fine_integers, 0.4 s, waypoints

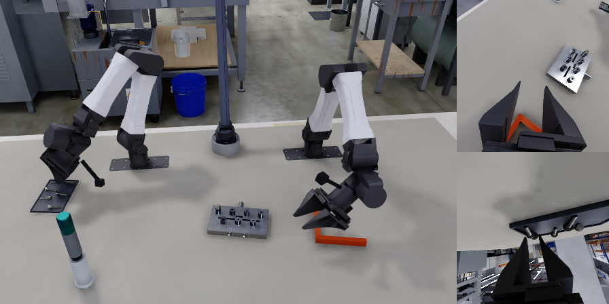R 147 -539 21, -17 -71 -68, 97 -23 0, 23. L 466 160 89, 21 -73 -65, -96 -26 -1, 45. Camera 1211 -80 847, -81 6 -58, 8 100 -1
14709,-53902,2149,19596,15502,-8599,2257,46604,16044,8938,19595,-15035,9186,4549

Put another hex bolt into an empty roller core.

14926,-54302,2036,19487,15304,-8619,2304,46601,16045,8932,19595,-15035,9186,4549
